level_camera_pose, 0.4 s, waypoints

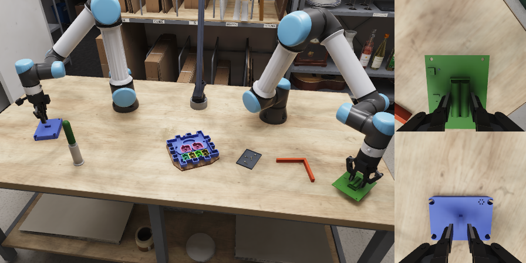R -772 831 1220, -1 100 0, -17 0 99, 25. L 627 851 808, -1 100 0, 63 1 -78, 33. Camera 917, 0 60 80, 100 0 0
R307708555499600500483500599025 L657713452499600500563501422033

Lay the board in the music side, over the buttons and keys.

L654704453499600500562501422022
